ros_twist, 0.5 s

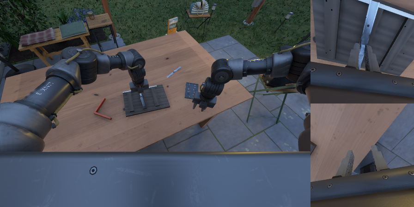R 450 -260 112, -1 0 -100, -34 -94 0, 40. L 575 98 72, -1 1 -100, 29 -96 -1, 14. Base. Head 0 60. Camera 117 -1 746, 50 0 -87, 0 -100 0

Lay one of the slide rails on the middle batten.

right_twist: {linear: {x: 0.000, y: -0.001, z: 0.000}, angular: {x: 0.00, y: 0.00, z: 0.00}}
right_gripper: {position: 0.040}
left_twist: {linear: {x: 0.013, y: -0.024, z: -0.043}, angular: {x: -0.01, y: 0.00, z: -0.08}}
left_gripper: {position: 0.000}
cmd_vel: {linear: {x: 0.000, y: 0.000}, angular: {z: 0.000}}
head: {pan: 0.00, tilt: 0.00}
